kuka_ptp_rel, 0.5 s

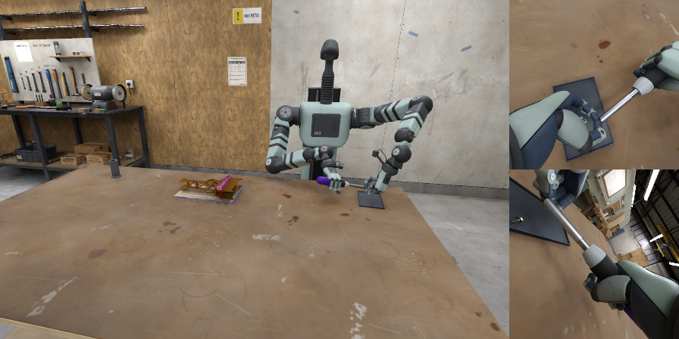R joints 38 13 130 110 19 84 -128, 522 15 27, 29 -7 -95, 91 33 26, 0, tips 29 53 87, 17 30 59, 5 30 58, -8 27 53. L joints 118 38 41 95 33 -35 -2, 474 151 44, -57 -57 -59, -71 0 70, 0, tips 15 -33 91, 16 -43 92, 6 -37 53, -8 -37 47. Torso joints 608. Base. Camera 1618 -159 526, -93 -14 -34, -14 99 0

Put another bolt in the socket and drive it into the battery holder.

R: SET_middle({middle_x -1.2, middle_y 0.8, middle_z 0.8})
L: SET_thumb({thumb_x -2.2, thumb_y 13.3, thumb_z 6.6})
L: SET_index({index_x -2.8, index_y -13.6, index_z 9.8})
